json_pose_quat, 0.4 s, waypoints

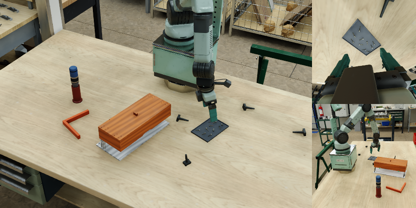R 284 254 103, -13 15 -98, -77 -64 0, 94. Camera 1664 733 1239, -70 -38 -61, -47 88 0
{"arm": {"position": [0.284, 0.254, 0.103], "rotation": [0.040, -0.901, 0.422, 0.090], "gripper": 0.094}}

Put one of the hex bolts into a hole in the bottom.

{"arm": {"position": [0.272, 0.268, 0.093], "rotation": [0.039, -0.913, 0.395, 0.097]}}
